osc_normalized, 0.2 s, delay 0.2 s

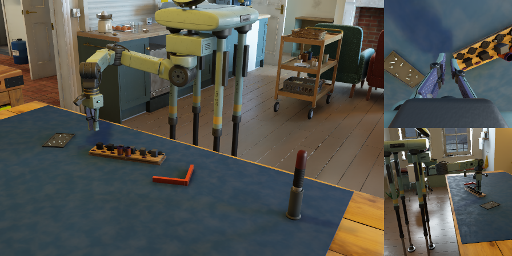R 651 -174 95, 0 2 -100, 16 99 2, 11. Base. Camera 1723 986 707, -79 -49 -37, -53 85 2

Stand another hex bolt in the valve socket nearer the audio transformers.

[0.017, -0.123, -0.007, -0.007, -0.016, 0.447, 0.81, 0.000, 0.000, 0.000]
